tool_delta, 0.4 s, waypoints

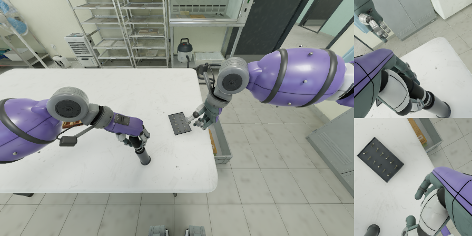R 49 358 264, -71 66 -26, 56 74 36, 22, tips 17 21 106, 17 72 107, 7 44 74, -10 40 66. L -144 385 205, 0 100 0, -99 0 -16, 22, tips 15 -25 124, 23 -63 125, 7 -61 125, -10 -43 56. Base. Head 0 50. Camera 1308, 0 77 64, 100 0 0

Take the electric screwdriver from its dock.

R500500500500500500501t500500500i500501501m500500500r500501499 L500499478500500500485t502478494i498510497m499512495r500500500 B500500500
